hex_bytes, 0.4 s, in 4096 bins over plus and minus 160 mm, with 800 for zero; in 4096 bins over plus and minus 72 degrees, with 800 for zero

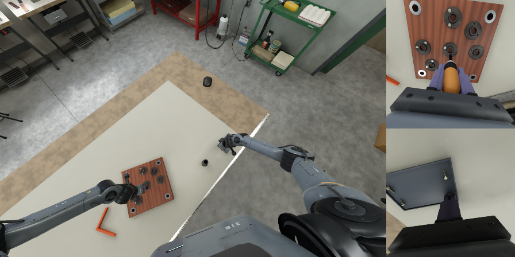R 216 1006 251, -15 98 14, -70 0 -71, 3. L -318 864 -64, -1 100 1, 96 0 27, 31. Base. Camera 1023, 0 93 36, 100 0 0

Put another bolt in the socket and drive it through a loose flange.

7FA7FD7E7800800800FFB7FC7FD820800800800FF2800800800
